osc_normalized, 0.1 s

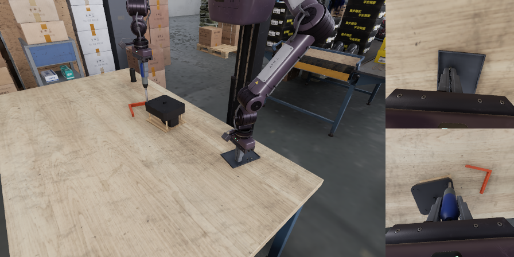R 493 -164 1028, 0 -1 -100, 0 -100 1, 30. L 366 369 780, 0 0 -100, -20 -98 0, 2. Base. Camera 962 785 1394, -53 -64 -55, -78 63 1

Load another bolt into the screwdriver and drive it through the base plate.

[0.003, 0.000, -0.007, 0.000, 0.000, 0.000, 1.00, -0.006, -0.023, 0.048, -0.019, -0.004, -0.028, 0.91, 0.000, 0.000, 0.000]
